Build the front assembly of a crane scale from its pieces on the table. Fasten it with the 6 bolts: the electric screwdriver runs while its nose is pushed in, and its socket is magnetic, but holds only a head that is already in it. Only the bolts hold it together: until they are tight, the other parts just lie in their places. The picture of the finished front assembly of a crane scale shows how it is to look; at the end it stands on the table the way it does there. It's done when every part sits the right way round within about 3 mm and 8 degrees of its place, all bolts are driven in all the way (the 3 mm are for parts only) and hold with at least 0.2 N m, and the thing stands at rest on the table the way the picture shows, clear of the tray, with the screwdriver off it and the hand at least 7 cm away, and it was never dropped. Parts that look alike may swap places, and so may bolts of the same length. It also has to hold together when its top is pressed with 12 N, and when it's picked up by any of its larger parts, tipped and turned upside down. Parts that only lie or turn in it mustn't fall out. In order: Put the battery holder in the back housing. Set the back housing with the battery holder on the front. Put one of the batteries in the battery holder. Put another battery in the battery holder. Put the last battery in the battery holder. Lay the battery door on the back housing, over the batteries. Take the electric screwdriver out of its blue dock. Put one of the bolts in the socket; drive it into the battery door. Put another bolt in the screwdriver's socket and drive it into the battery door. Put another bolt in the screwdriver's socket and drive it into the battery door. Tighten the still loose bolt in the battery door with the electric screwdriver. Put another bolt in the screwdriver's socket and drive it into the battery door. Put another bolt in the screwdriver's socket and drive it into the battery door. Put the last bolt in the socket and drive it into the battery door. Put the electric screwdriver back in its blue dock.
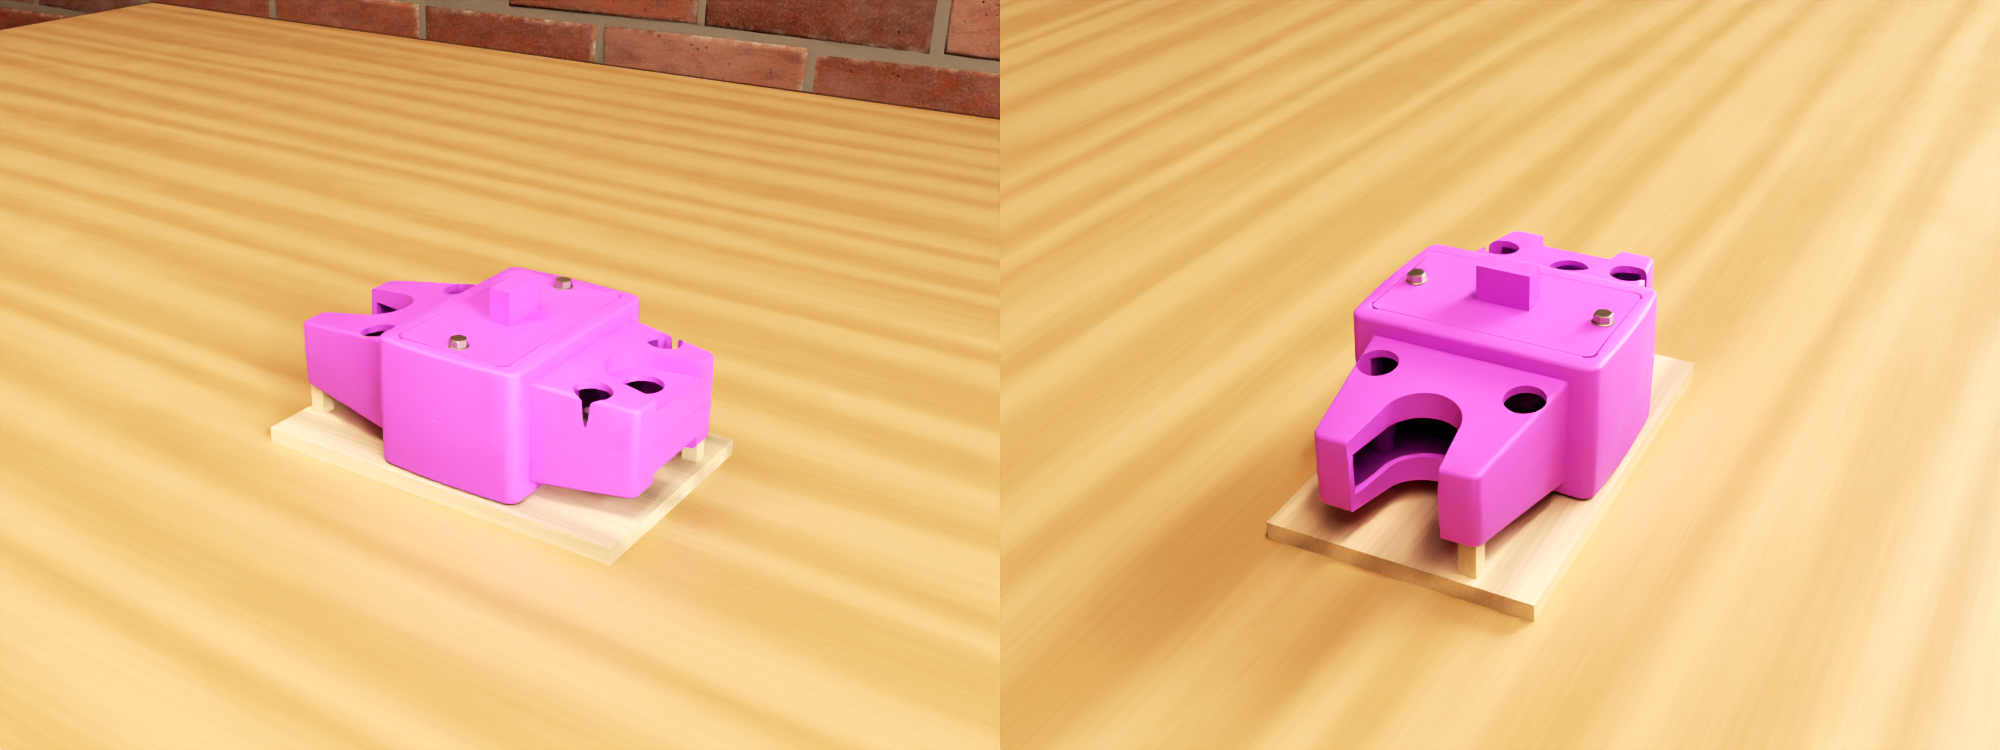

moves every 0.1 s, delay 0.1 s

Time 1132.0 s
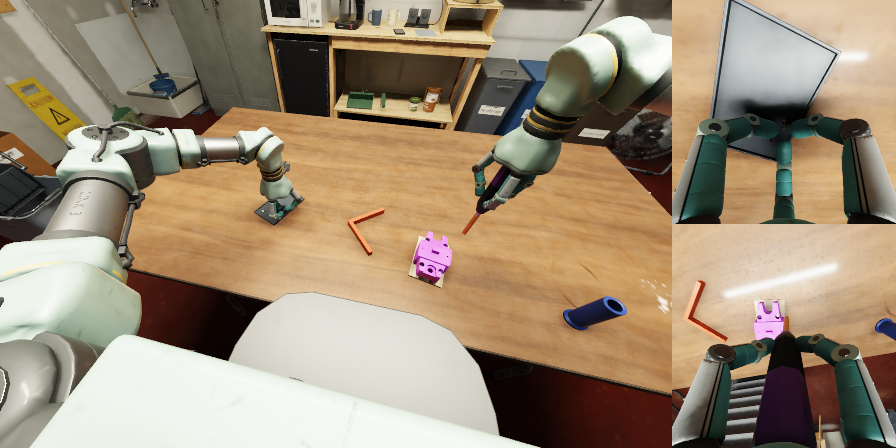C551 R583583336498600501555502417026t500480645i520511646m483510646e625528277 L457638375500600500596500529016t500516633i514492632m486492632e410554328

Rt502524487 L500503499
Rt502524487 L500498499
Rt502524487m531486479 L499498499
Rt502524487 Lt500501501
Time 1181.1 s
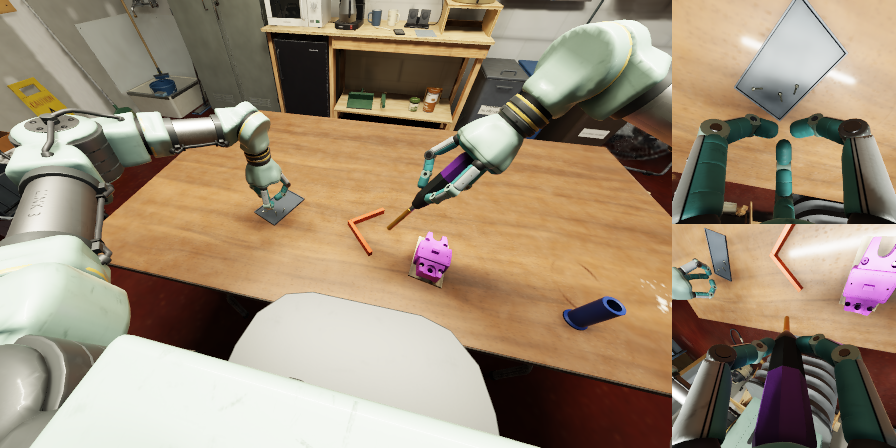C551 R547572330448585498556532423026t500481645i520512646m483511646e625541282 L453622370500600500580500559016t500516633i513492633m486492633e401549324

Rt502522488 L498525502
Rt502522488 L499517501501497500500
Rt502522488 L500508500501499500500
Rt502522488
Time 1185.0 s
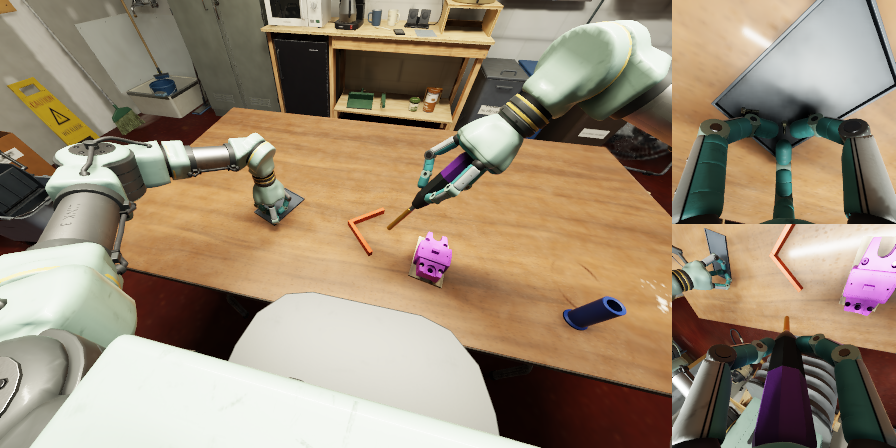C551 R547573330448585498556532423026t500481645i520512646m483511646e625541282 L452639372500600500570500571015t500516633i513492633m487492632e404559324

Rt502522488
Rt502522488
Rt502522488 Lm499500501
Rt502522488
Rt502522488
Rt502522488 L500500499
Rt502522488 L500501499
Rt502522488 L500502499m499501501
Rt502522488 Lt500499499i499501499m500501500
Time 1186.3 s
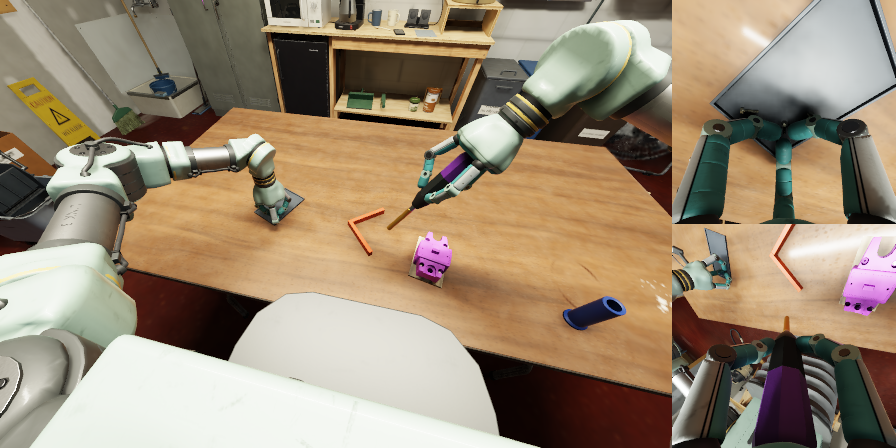C551 R547573330448585498556532423026t500481645i520512646m483511646e625541282 L452640371500600500570500571007t500513631i510494630m490494630e404560325

Rt502522488 L500500499t500497499i496502498m503502499
Rt502522488 L500501499t500499501i499500501m501500501
Rt502522488 Lt500498499i497501499m502501499
Rt502522488
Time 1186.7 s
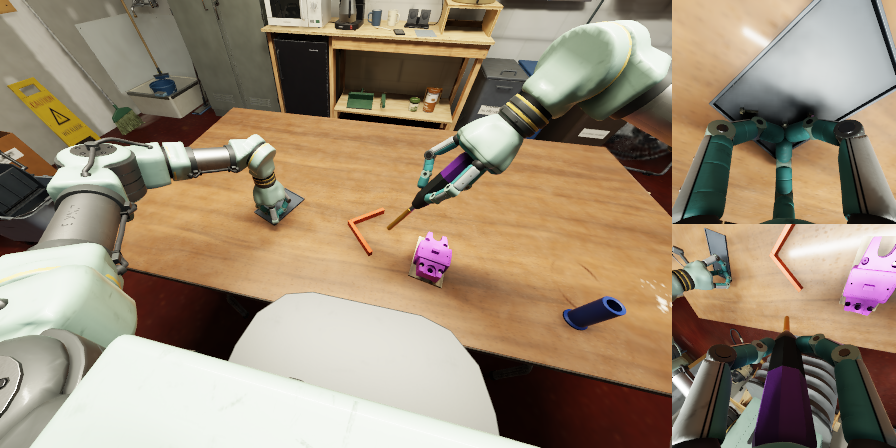C551 R547572330448585498556532423026t500481645i520512646m483511646e625541282 L452640371500600500570500571002t500510630i508496630m493495629e404560324

Rt502522488 Lt500499500i498501499m501501500
Rt502522488 Li499501500
Rt502522488
Rt502522488
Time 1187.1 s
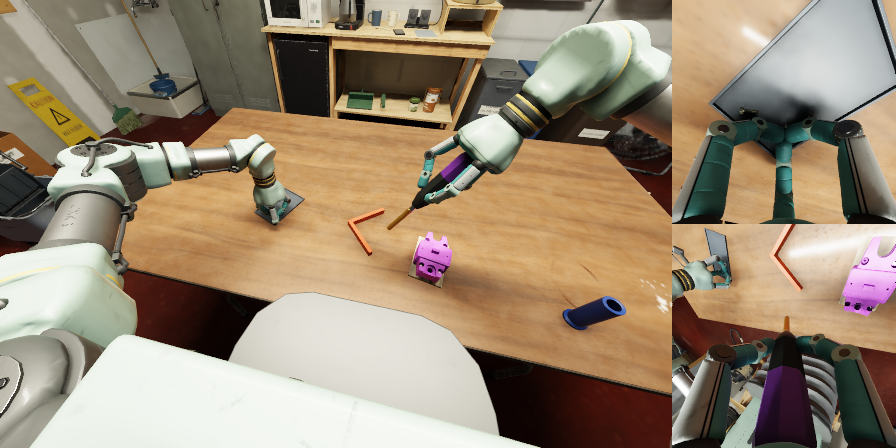C551 R547572330448585498556532423026t500481645i520512646m483511646e625541282 L452640371500600500570500571001t500509630i507496630m493496629e404560325

Rt502522488
Rt502522488
Rt502522488
Rt502522488
Rt502522488
Rt502522488 L500502499
Rt502522488
Rt502522488
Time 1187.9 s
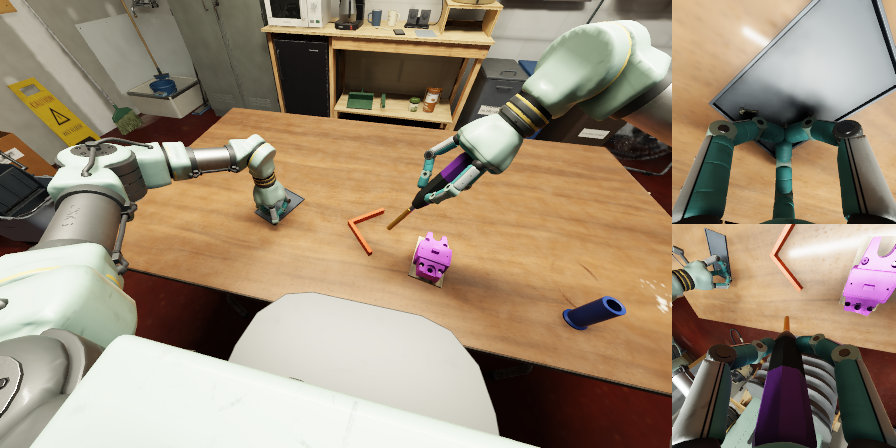C551 R547572330448585498556532423026t500481645i520512646m483511646e625541282 L452640371500600500570500571001t500509630i507496630m493496629e404560325

Rt502522488
Rt502522488
Rt502522488
Rt502522488
Rt502522488
Rt502522488 Le501508500
Rt502522488
Rt502522488 L499501499
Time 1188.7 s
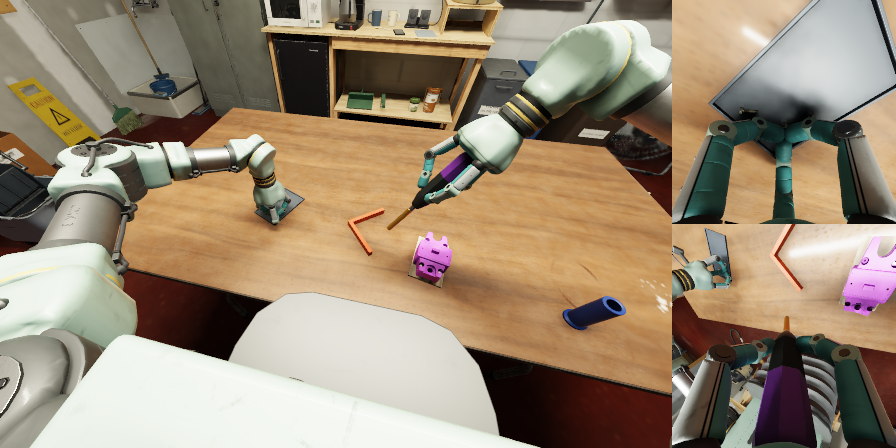C551 R547572330448585498556532423026t500481645i520512646m483511646e625541282 L452640372500600500570500571001t500509630i507496630m493495629e404560325

Rt502522488 L499501500
Rt502522488 L499500500
Rt502522488 L500499500i498501499
Rt502522488 L499497500501499500500t500499500
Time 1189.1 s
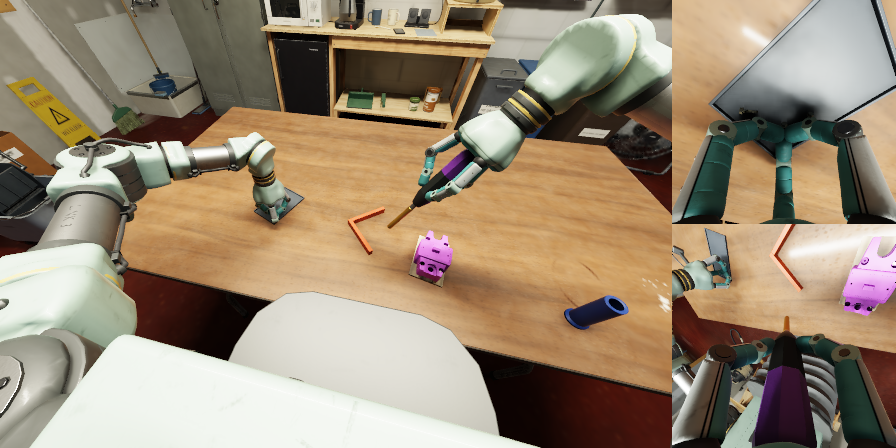C551 R547571330448585498556532423026t500481645i520512646m483511646e625540282 L452639372500600499570500571001t500509630i507496630m493496629e403560324

Rt502522488 L499496501m502501500
Rt502522488
Rt502522488 L500496499
Rt502522488
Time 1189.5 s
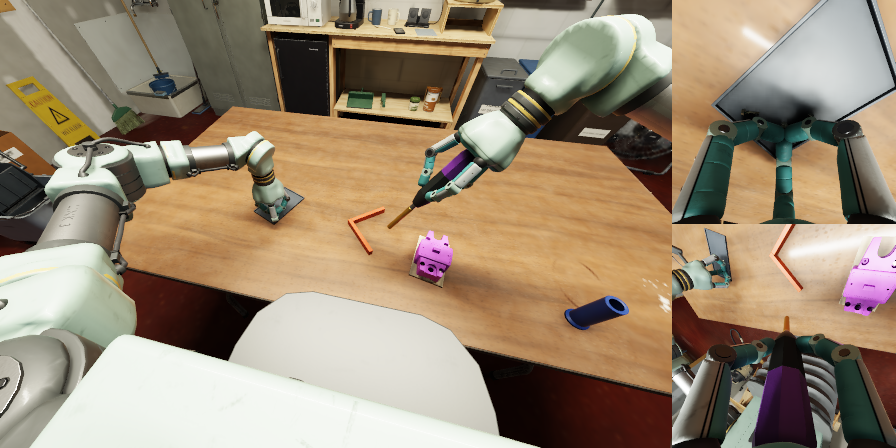C551 R547571330448585498556532423026t500481645i520512646m483511646e625540282 L452638372500600500570500572001t500509631i507496630m493496630e403560324

Rt502522488 L500497499
Rt502522488 L500496500
Rt502522488 L501494500
Rt502522488 L501490499
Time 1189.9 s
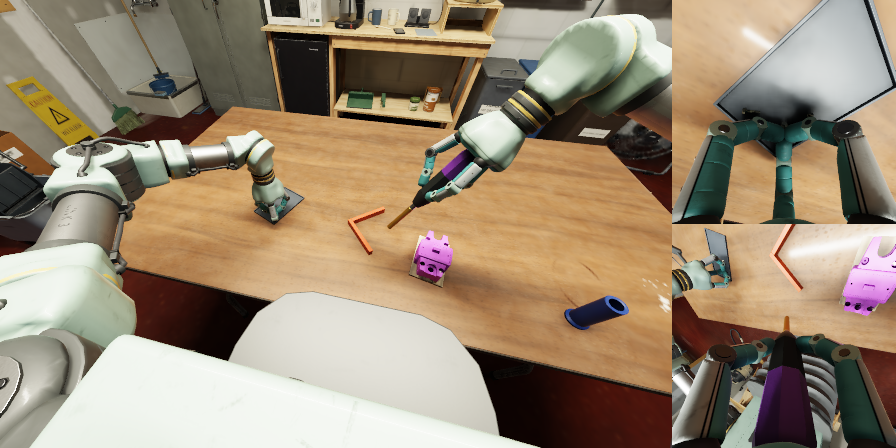C551 R547571330448585498556532423026t500481645i520512646m483511646e625540282 L452638372500600500570500572000t500509631i507496631m493496630e403559324

Rt502522488 L501486498
Rt502522488 L500483498
Rt502522488 L500486498
Rt502522488 L500491499
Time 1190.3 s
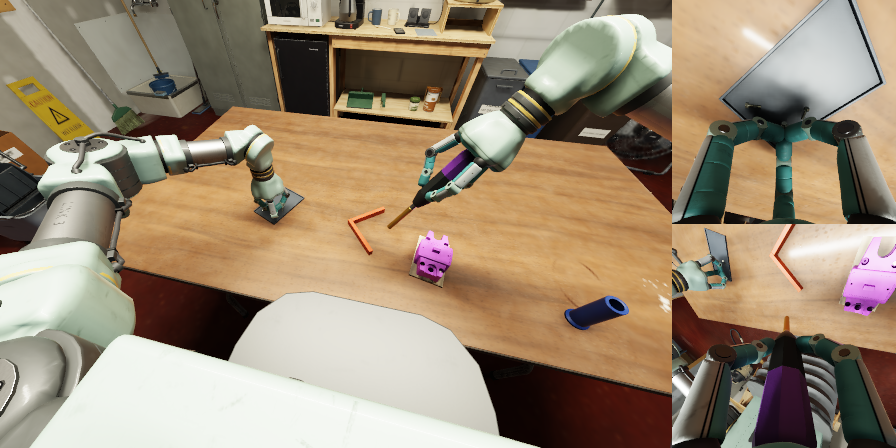C551 R547571330448585498556532423026t500481645i520512646m483511646e625540282 L452634372500600500570500572000t500509631i507496631m493496630e403557324

Rt502522488
Rt502522488
Rt502522488
Rt502522488
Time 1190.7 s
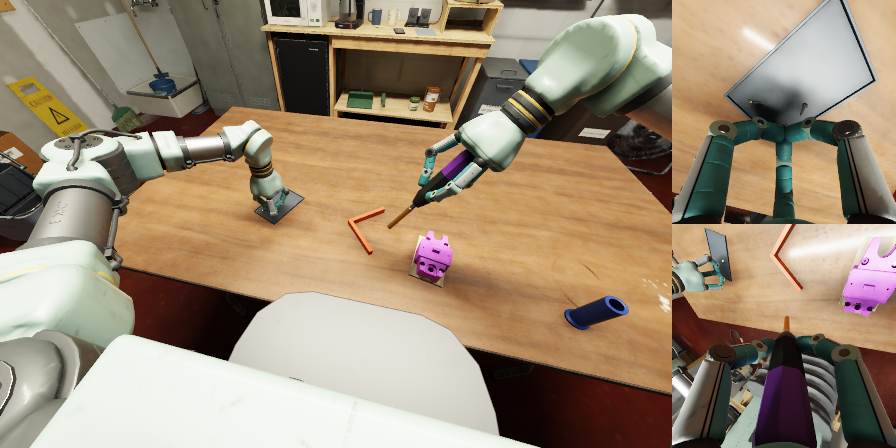C551 R547571330448585498556532423026t500480646i520512646m483511646e625540282 L452632372500600500570500572000t500509631i507496631m493496630e402556324

Rt502522488
Rt502522488
Rt502522488
Rt502522488
Rt502522488
Rt502522488
Rt502522488
Rt502522488
Rt502522488
Rt502522488
Rt502522488
Rt502522488
Rt502522488
Rt502522488
Rt502522488
Rt502522488
Rt502522488
Rt502522488
Rt502522488
Rt502522488
Rt502522488
Rt502522488
Rt502522488
Rt502522488
Rt502522488
Rt502522488
Rt502522488
Rt502522488
Rt502522488
Rt502522488
Rt502522488
Rt502522488
Rt502522488
Rt502522488
Rt502522488
Rt502522488
Rt502522488
Rt502522488
Rt502522488
Rt502522488
Rt502522488
Rt502522488
Rt502522488
Rt502522488
Rt502522488
Rt502522488
Rt502522488
Rt502522488
Rt502522488
Rt502522488
Rt502522488
Rt502522488
Rt502522488
Rt502522488
Rt502522488
Rt502522488
Rt502522488
Rt502522488
Rt502522488
Rt502522488
Rt502522488
Rt502522488
Rt502522488
Rt502522488
Rt502522488
Rt502522488
Rt502522488
Rt502522488
Rt502522488
Rt502522488
Rt502522488
Rt502522488
Rt502522488
Rt502522488
Rt502522488
Rt502522488
Rt502522488
Rt502522488
Rt502522488
Rt502522488
Rt502522488
Rt502522488
Rt502522488
Rt502522488
Rt502522488
Rt502522488
Rt502522488
Rt502522488
Rt502522488
Rt502522488
Rt502522488
Rt502522488
Rt502522488
Rt502522488
Rt502522488
Rt502522488
Rt502522488
Rt502522488
Rt502522488
Rt502522488
Rt502522488
Rt502522488
Rt502522488
Rt502522488
Rt502522488
Rt502522488
Rt502522488
Rt502522488
Rt502522489
Rt502522489
Rt502522488
Rt502522488
Rt502522488
Rt502522488
Rt502522488
Rt502522488
Rt502522488
Rt502522488 L500497498
R501497499t502522488 L500494499
Rt502522488 L499489499
R501496499t502522488 L501484498500502499500
Rt502522488 L505480495500505498500
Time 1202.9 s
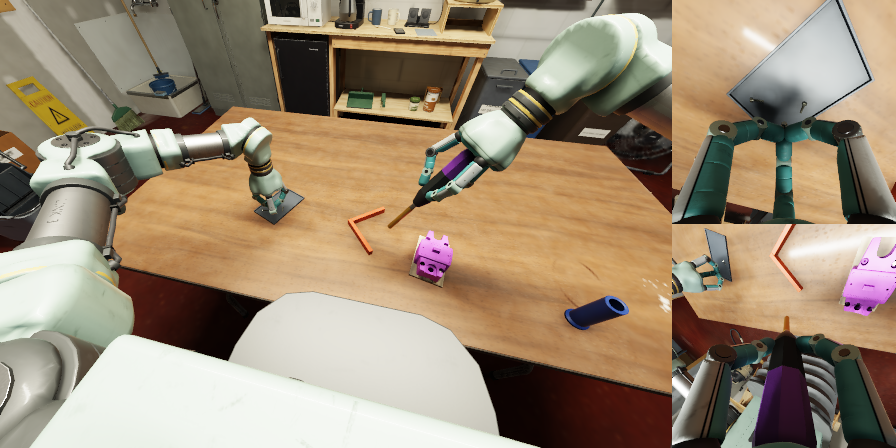C551 R547571330448585498556532423026t500480646i520512646m483511646e625540282 L452630372500600500570500572000t500509631i507496631m493496630e402555324

Rt502522488 L513477491501510495500
Rt502522488 L522478485502517491500
R500499499t502522488 L530481478504524488500
Rt502522488 L537484474506530485500
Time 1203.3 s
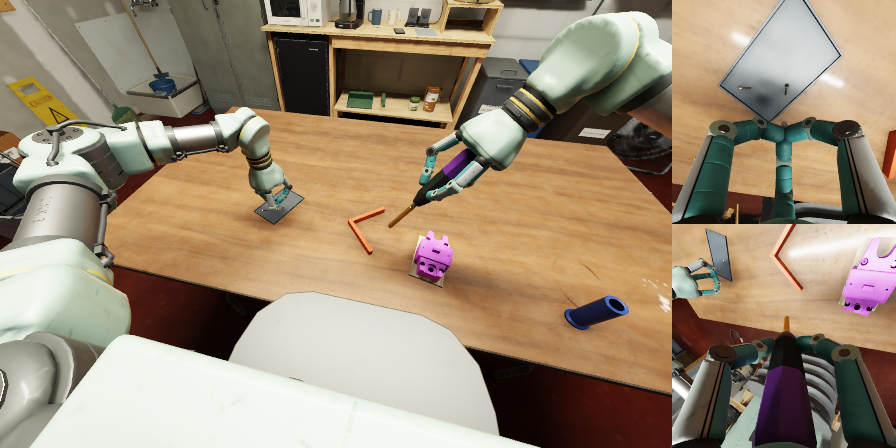C551 R547571330448585498556532423026t500480646i520512646m483511646e625540282 L458622368508600501580493560000t500509631i507496631m493496630e400552323

R499500499499500500500t502522488 L541486471507532484500
R499500499t502522488 L542488469508532483500
R498502499t502522488 L542490468510532484500
R498502499t502522488 L543490468513531484500i497501499
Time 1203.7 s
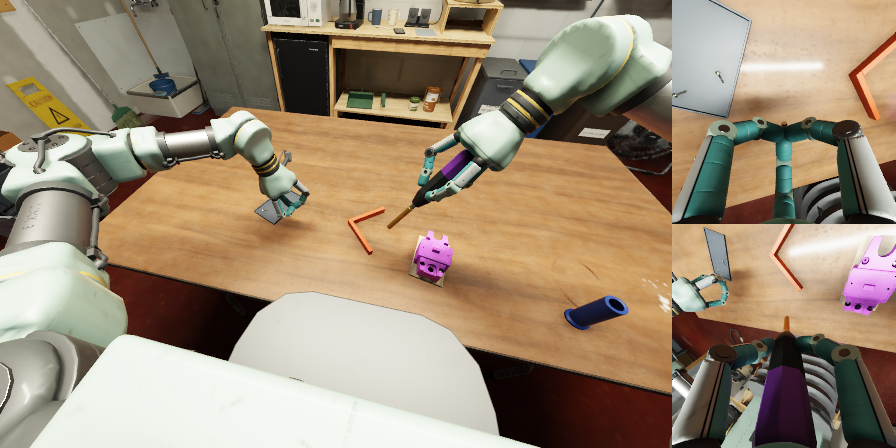C551 R547572330448585497556531423026t500480646i520512646m483511646e624540282 L475617357531595504593468517000t500509631i507496631m493496630e396555320

R497503498t502522488 L544490467514531484500
R497504498t502522488 L545491467516530483500t500498500
R496505498t502522488 L544492468517529484500
R496505498t502522488 L544493469519528484500m502501499
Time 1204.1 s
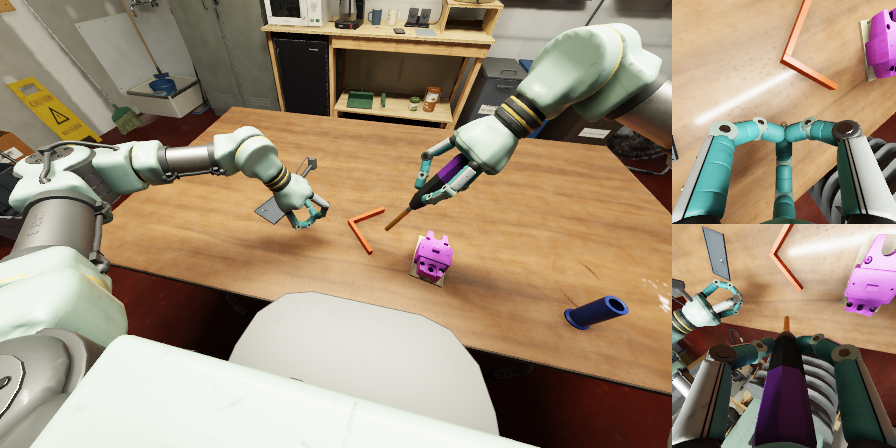C551 R546574330448585497556531423026t500480646i520512646m483511646e624541283 L491614347549587505585453478000t500509631i507496631m493496630e396558319

R496505499t502522488 L544493471520527484500t500498499i497502498
R497504499t502522488 L544494471521526485500
R497503499t502522488 L543494472522524485500
R498502498t502522488 L541494473522521486500e516516507
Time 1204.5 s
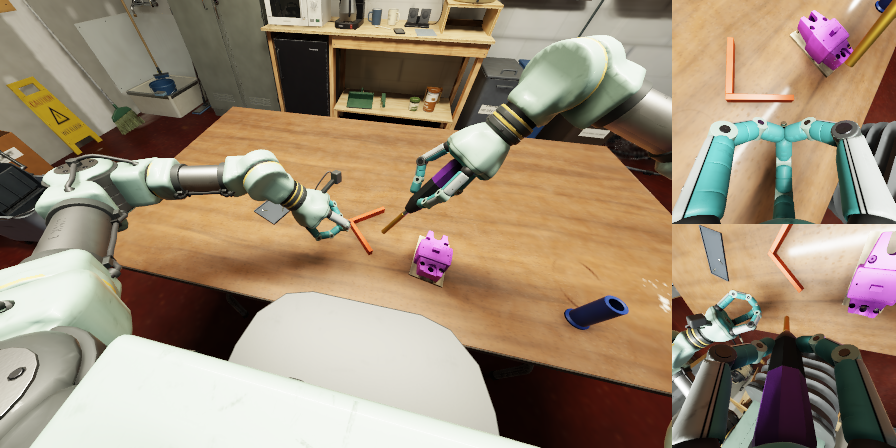C551 R544576330448585497556531423026t500480646i520512646m483511646e624543283 L507612336567574506561450439000t500508631i507496631m493496631e398564320

R498501498t502522488 L537497477519517488500
R499501498t502522488 L532501484514512492500
Rt502522488 L525505491509508495500
Rt502522488 L518505497m503502499
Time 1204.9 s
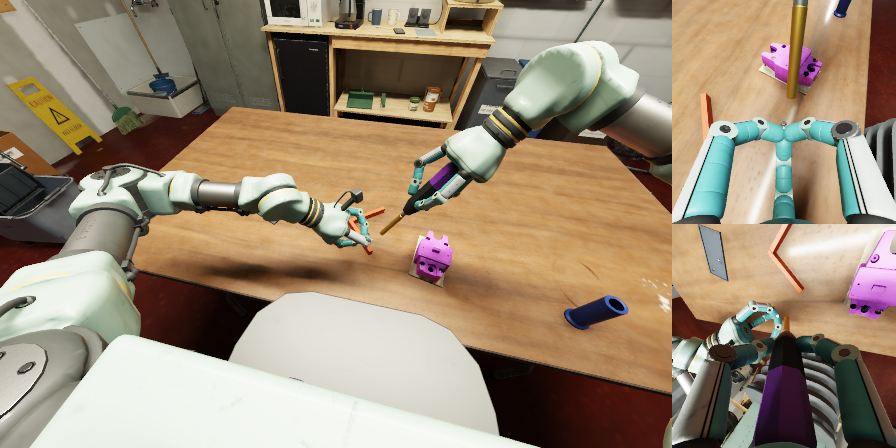C551 R544577330448585497556531423026t500480646i520512646m483511646e623544284 L521611329578563507540459418000t500508631i507496631m493496631e404570323

R500499499t502522488 L510505499
Rt502522488
Rt502522488
Rt502522488
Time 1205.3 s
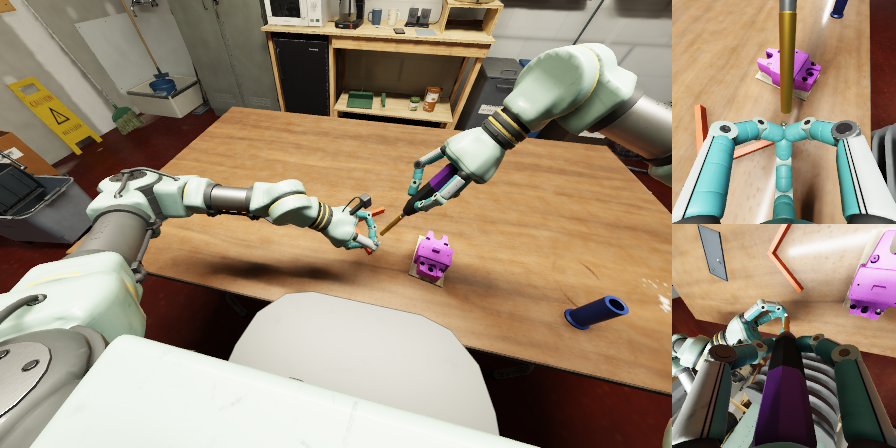C551 R544578330448585497556531423026t500480646i520512646m483511646e623544284 L525613329579562506538461416000t500508631i507496631m494496631e408574324

Rt502522488
Rt502522488
Rt502522488
Rt502522488
Rt502522488
Rt502522488
Rt502522488
Rt502522488
Rt502522488
Rt502522488
Rt502522488
Rt502522488
Rt502522488
Rt502522488
Rt502522488
Rt502522488
Rt502522488
Rt502522488
Rt502522488
Rt502522488
Rt502522488
Rt502522488
Rt502522488
Rt502522488
Rt502522488
Rt502522488
Rt502522488
Rt502522488
Rt502522488
Rt502522488
Rt502522488
Rt502522488
Rt502522488
Rt502522488
Rt502522488
Rt502522488i464479472
Rt502522488
Rt502522488
Rt502522488
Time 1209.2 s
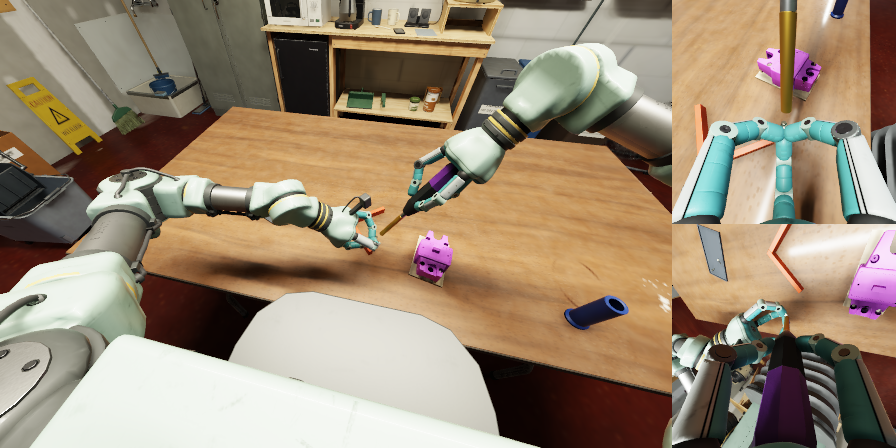C551 R544578330448585497556531423026t500480646i520511646m483511646e623544284 L525613329578562506538461416000t500508631i507496631m494496631e408574324

Rt502522488
Rt502522488
Rt502522488
Rt502522488
Rt502522488i463480472
Rt502522488
Rt502522488
Rt502522488
Rt502522488
Rt502522488
Rt502522488
Rt502522488
Rt502522488
Rt502522488
Rt502522488
Rt502522488
Rt502522488
Rt502522488
Rt502522488
Rt502522488
Rt502522488
Rt502522488
Rt502522488
Rt502522488
Rt502522488
Rt502522488
Rt502522488
Rt502522488
Rt502522488
Rt502522488
Rt502522488
Rt502522488
Rt502522488
Rt502522488
Rt502522488
Rt502522488
Rt502522488
Rt502522488
Rt502522488
Rt502522488
Rt502522488
Rt502522488
Rt502522488
Rt502522488
Rt502522488
Rt502522488
Rt502522488
Rt502522488
Rt502522488
Rt502522488
Rt502522488
Rt502522488
Rt502522488
Rt502522488
Rt502522488
Rt502522488
Rt502522488
Rt502522488
Rt502522488
Rt502522488
Rt502522488
Rt502522488
Rt502522488
Rt502522488
Rt502522488
Rt502522488
Rt502523488
Rt502523488
Rt502522488
Rt502522487
Rt502522488
Rt502522488
Rt502522488
Rt502522488
Rt502522488
Rt502522488
Rt502522488
Rt502522488
Rt502522488
Rt502522488
Rt502522488
Rt502522488
Rt502522488
Rt502522488
Rt502522488
Rt502522488
Rt502522488
Rt502522488
Rt502522488
Rt502522488
Rt502522488
Rt502522488
Rt502522488
Rt502522488
Rt502522488
Rt502522488
Rt502522488
Rt502522488
Rt502522488
Rt502522488
Rt502522488
Rt502522488
Rt502522488
Rt502522488
Rt502522488
Rt502522488
Rt502522488
Rt502522488
Rt502522488
Rt502522488
Rt502522488
Rt502522488
Rt502522488
Rt502522488
Rt502522488
Rt502522488
Rt502522488
Rt502522488
Rt502522488
Rt502522488
Rt502522488
Rt502522488
Rt502522488
Rt502522488
Rt502522488
Rt502522488
Rt502522488
Rt502522488
Rt502522488
Rt502522488
Rt502522488
Rt502522488
Rt502522488
Rt502522488
Rt502522488
Rt502522488
Rt502522488
Rt502522488
Rt502522488
Rt502522488
Rt502522488
Rt502522488
Rt502522488
Rt502522488
Rt502522488
Rt502522488
Rt502522488
Rt502522488
Rt502522488
Rt502522488
Rt502522488
Rt502522488
R499498499497505500500t502522488
R498500501492515500500t502522488
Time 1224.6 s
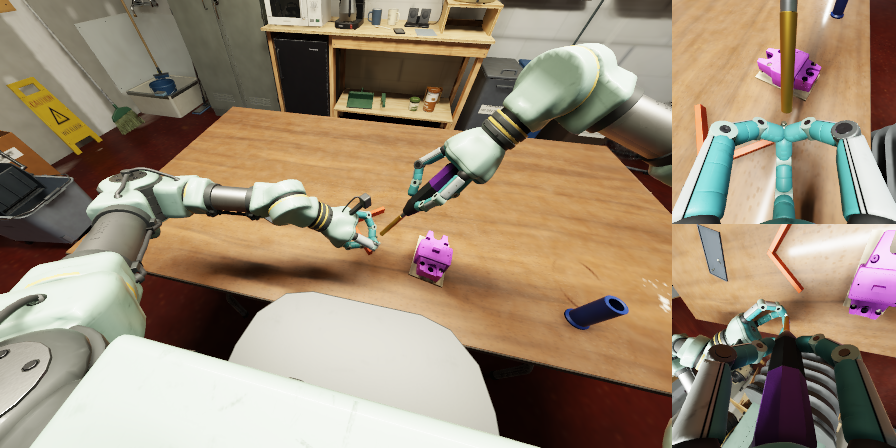C551 R544578330448585497556531423026t500481646i520512646m483511646e623544284 L525613329578562506538461416000t500508631i507496631m494496631e408574324

R497502501487523499500t502522488
R496504501485527499500t502522488
R496503500485527499500t502522488
R496503499486526499500t502522488 L500498499
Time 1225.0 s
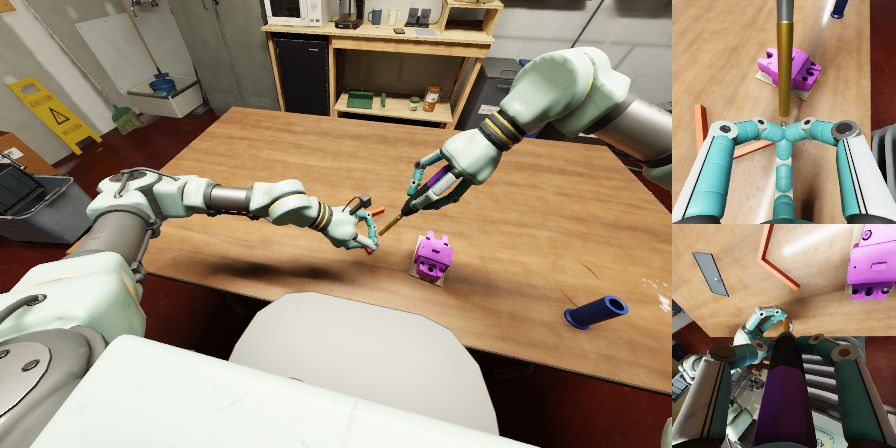C551 R543579331448585498535519408026t500481646i520512646m483511646e623545284 L525613329578562506538461416000t500508631i507496631m494496631e408574324

R497501498487522499500t502522488
R498501498489518499500t502522488
R499499499493513499500t502522488
R500499500t502522488
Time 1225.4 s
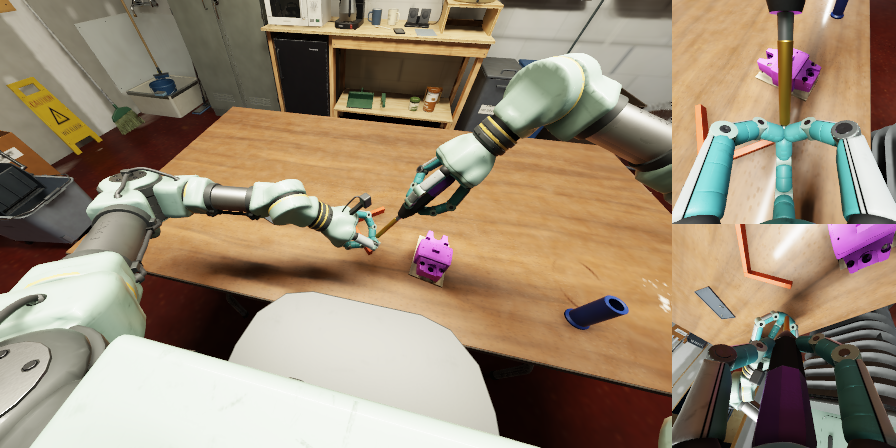C551 R542581331449586498507502400026t500481646i520512646m483511646e623546285 L525613329578562506538461416000t500508631i507496631m494496631e409573324

R500499499502497500500t502522488
R499499499508485501500t502522488
R499498498513476501500t502522488
R500498498516472501500t502522488
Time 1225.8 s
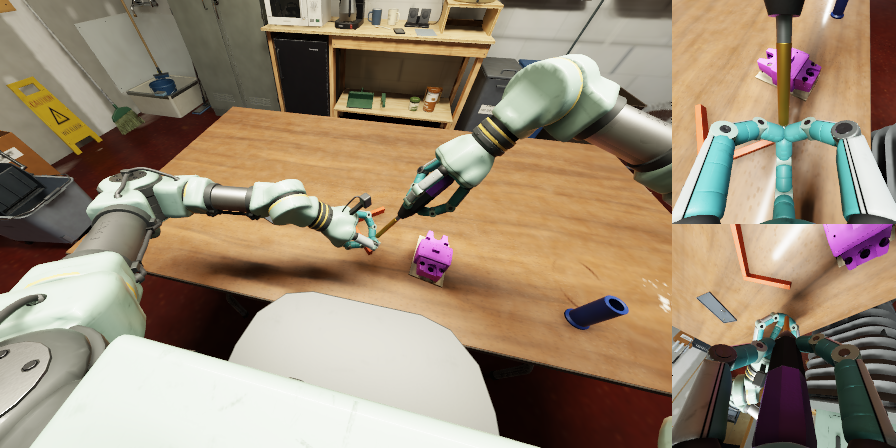C551 R542581331449586499508503400026t500481646i520512646m483511646e623546285 L525613329578562506538461416000t500508631i507496631m494496631e409573324

R500498498517471501500t502522488
R500498499517471501500t502522488
R500498499517471501500t502522488
R500497499517471501500t502522488
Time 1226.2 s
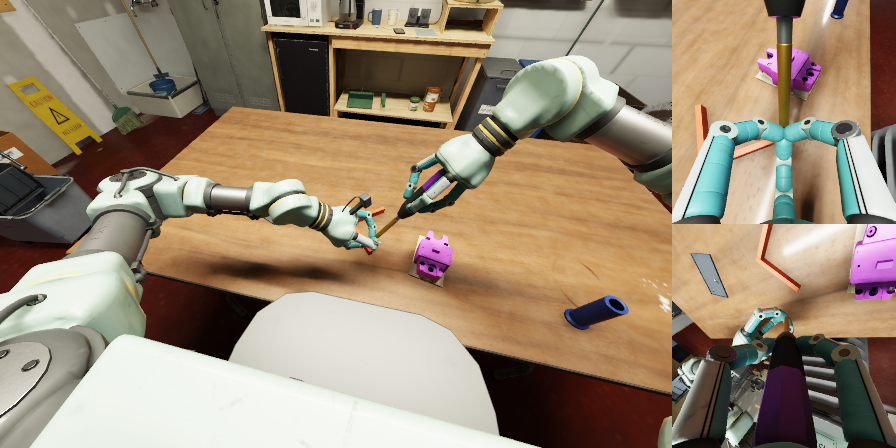C551 R542581331448585498542524413026t500481646i520512646m483511646e623546285 L525613329578562506538461416000t500508631i507496631m494496631e409573324

R500497498517470501500t502522488
R500497498517470501500t502522488
R500498498517471501500t502522488
R500498498517471501500t502522488
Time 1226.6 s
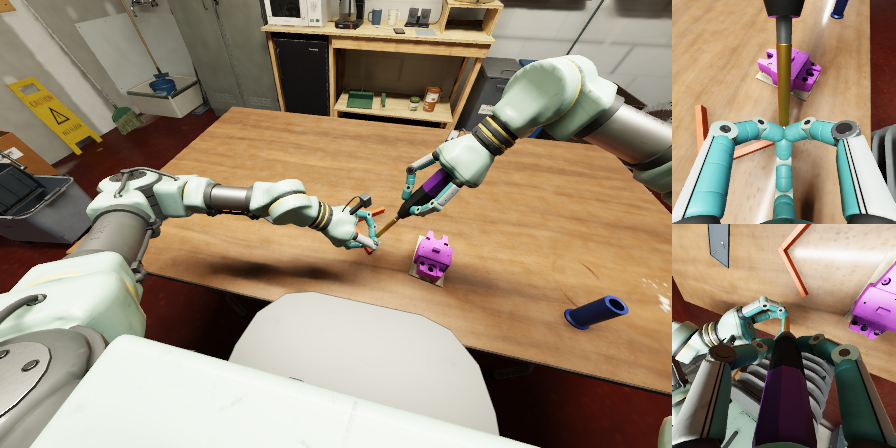C551 R542581331447585496570541442026t500481646i520512646m483511646e622546285 L525613329579562506538461416000t500508631i507496632m494496631e409573324

R500498498517471501500t502522488
R499498498517471501500t502522488
R499498498511481501500t502522488
R499498498501498500500t502522488
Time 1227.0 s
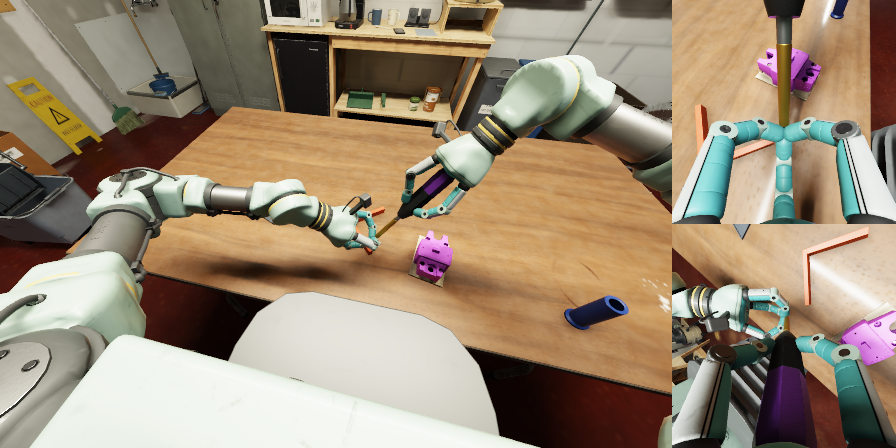C551 R542581330448585495584550481026t500481646i520512646m483511646e622545285 L525613329578562506538461416000t500508631i507496632m494496631e409573324

R500498498492514500500t502522488
R499498498487523499500t502522488
R500498498485527499500t502522488
R499498499484528499500t502522488
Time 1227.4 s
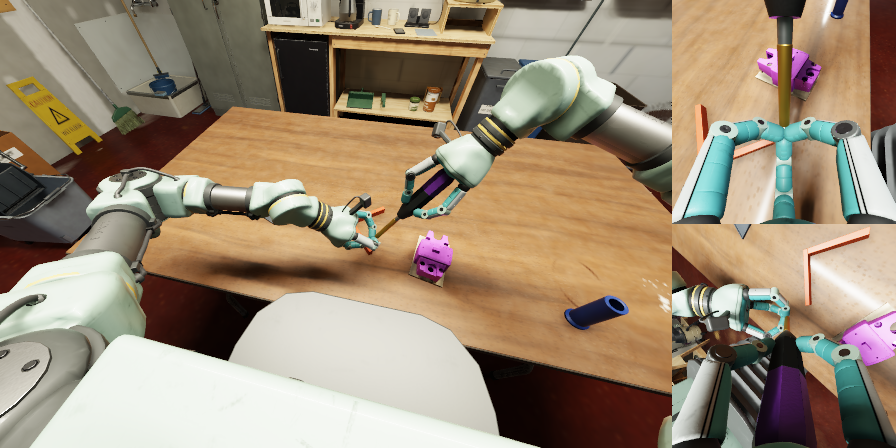C551 R541581330448585495582549472026t500481646i520512646m483511646e622546285 L525613329579562506538460416000t500508631i507496632m494496631e409573324

R500498499484528499500t502522488
R499498500484528499500t502522488
R499498500484528499500t502522488
R499499501484528499500t502522488
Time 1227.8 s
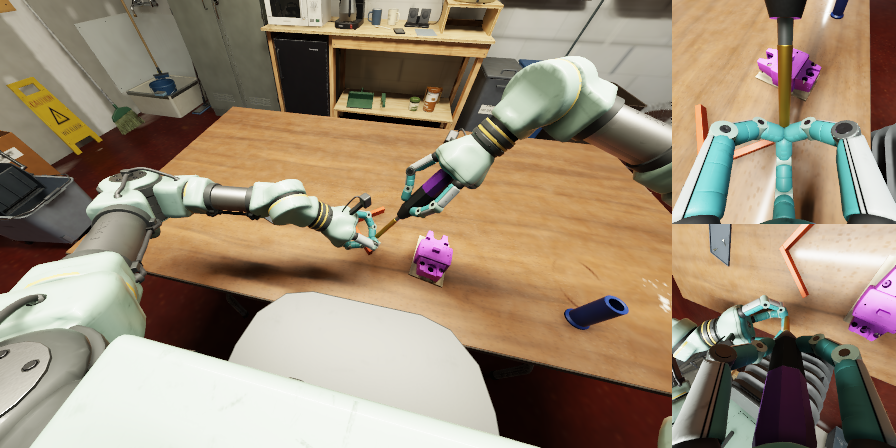C551 R541581330448585497566538435026t500481646i520512646m483511646e623546285 L525613329579562506538461416000t500508631i507496632m494496631e408573324

R499499500485526499500t502522488
R499499500487523499500t502522488
R499498499490518499500t502522488
R500498499494511500500t502522488
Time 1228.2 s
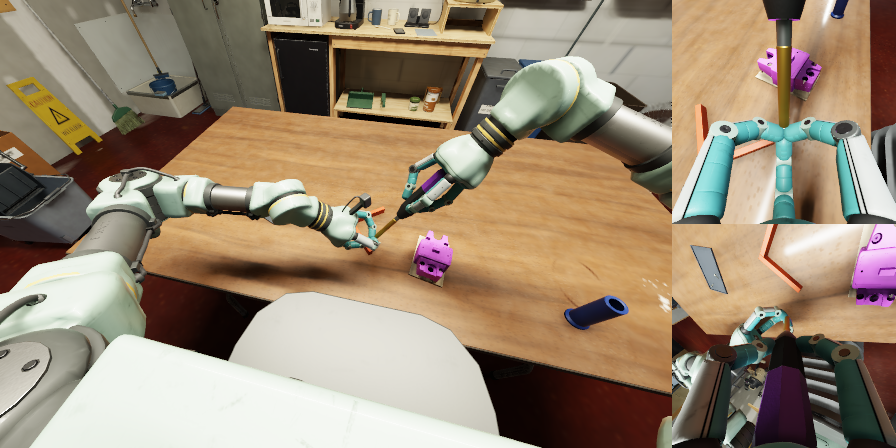C551 R541581331448585498540522411026t500481646i520512646m483511646e622546285 L525613329578562506538461416000t500508631i507496632m494496631e409573324

R500497499497506500500t502522488 Lt500497499i496503498m503502498
R501496499t502522488
R501495499t502522488
Rt502522488
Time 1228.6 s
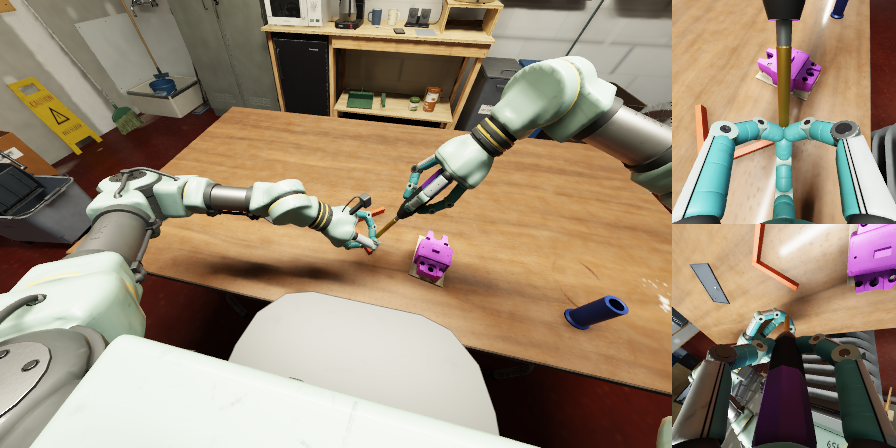C551 R541581331448585498530516406026t500481646i520512646m483511646e622546285 L525613329579562506538461416000t500508632i507496632m494496631e408573324

R501496499t502522488
Rt502522488
Rt502522488
Rt502522488
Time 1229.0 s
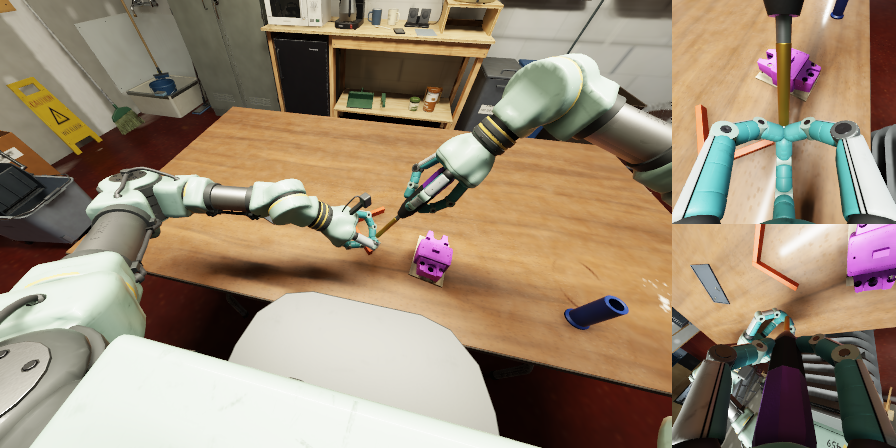C551 R542581331448585498530516406026t500481646i520512646m483511646e622546285 L525613329579562506538461416000t500508632i507496632m494496631e409573324

Rt502522488
Rt502522488
Rt502522488
Rt502522488
Rt502522488
R500496499t502522488
R501494499t502522488
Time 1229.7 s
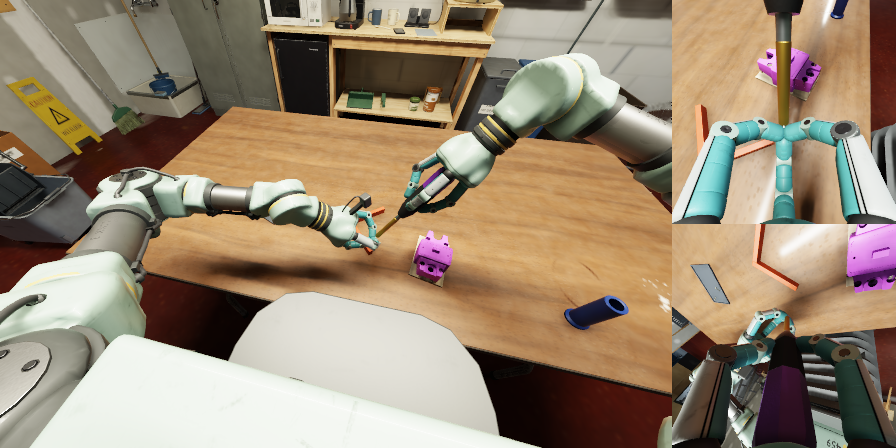C551 R542581331448585498530516406026t500481646i520512646m483511646e622546285 L525613329579562506538461416000t500508632i507496632m494496631e409573324

R502492498t502522488
R503491497t502522488
R503490497t502522488
R501491496t502522488 Lt500497498i495503497m504502498
